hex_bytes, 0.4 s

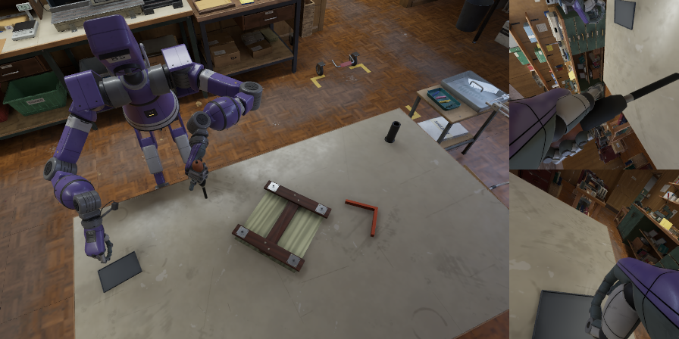R -584 1024 416, 4 100 -4, 6 -5 -100, 0, tips 18 40 106, 19 52 108, 6 45 64, -10 43 57. L -191 806 563, 63 39 -67, 75 -7 66, 0, tips 65 -96 79, 21 -30 71, 5 -26 63, -11 -25 56. Base. Camera 1119, -4 79 61, 100 5 0

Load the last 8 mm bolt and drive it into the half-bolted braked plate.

9317276C07D279345BFFF8008008008008008008008008008008008008047068138D98D9834FFF800800800800800800800800800800800800800800800
